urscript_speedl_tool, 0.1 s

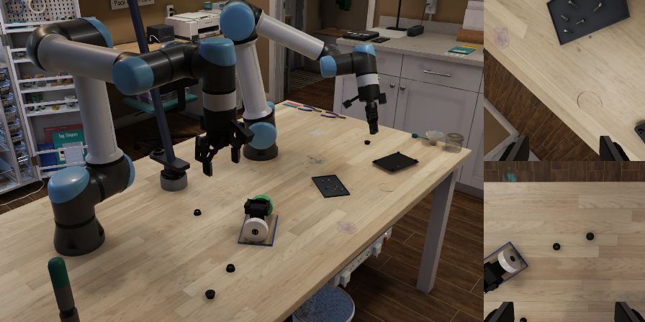R -58 507 1000, 0 100 1, -69 0 -72, 85. L 456 641 1526, 10 87 -48, 17 46 87, 63. Camera 855, -1 45 89, 100 2 0

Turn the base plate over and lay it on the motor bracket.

speedl(in_tool([0.000, 0.000, 0.000, 0.00, 0.00, 0.00]), a=5) # right
rq_move(1) # right
speedl(in_tool([-0.056, 0.218, 0.023, 0.38, -0.24, -0.47]), a=5) # left
rq_move(66) # left
